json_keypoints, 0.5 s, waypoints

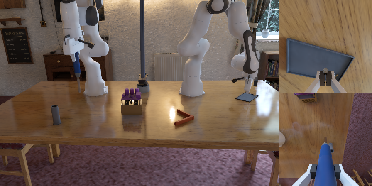R 510 -299 358, 0 0 -100, 100 0 0, 32. L 127 725 40, 0 0 -100, -92 38 0, 3. Camera 1678 177 585, -93 -12 -34, -11 99 -4
{"right": {"points": [509.9, -299.4, 478.4, 483.9, -299.3, 358.4, 536.1, -299.2, 358.5]}, "left": {"points": [126.8, 725.2, 160.2, 116.1, 729.7, 40.2, 137.2, 721.0, 40.1]}}

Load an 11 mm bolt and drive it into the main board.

{"right": {"points": [509.8, -299.4, 479.5, 499.9, -299.4, 359.5, 519.9, -299.3, 359.5]}, "left": {"points": [161.0, 710.5, 169.5, 151.3, 714.5, 49.6, 169.8, 707.0, 49.5]}}
